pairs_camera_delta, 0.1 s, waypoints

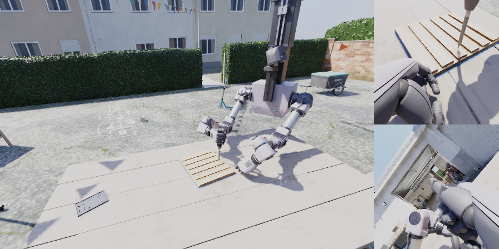R 270 65 1055, 96 5 -28, -28 36 -89, 0, tips 65 95 80, 21 35 64, 5 32 59, -11 30 58, -28 42 71. L 354 277 1078, 18 52 83, 94 -35 2, 3, tips 16 -34 109, 22 -60 110, 5 -44 74, -11 -40 66, -27 -38 59. Base. Camera 734, -5 -91 -41

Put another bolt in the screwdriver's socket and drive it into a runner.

R: position x=+0 y=+1 z=+1 rotation rx=+0.0 ry=-0.1 rz=+0.3 thumb thumb_x=-1 thumb_y=+0 thumb_z=+0 index index_x=+0 index_y=+2 index_z=-3 middle middle_x=+0 middle_y=+4 middle_z=-3 ring ring_x=+0 ring_y=+2 ring_z=-1 little little_x=+0 little_y=+1 little_z=+0 | L: position x=+0 y=+0 z=+0 rotation rx=+0.4 ry=+0.0 rz=+0.0 grip=-1 thumb thumb_x=+0 thumb_y=-1 thumb_z=-1 index index_x=-1 index_y=+0 index_z=-1 middle middle_x=+0 middle_y=+0 middle_z=+0 ring ring_x=+0 ring_y=+0 ring_z=+0 little little_x=+0 little_y=+0 little_z=+0 | base forward=+0 left=+0 turn_left=+0.0
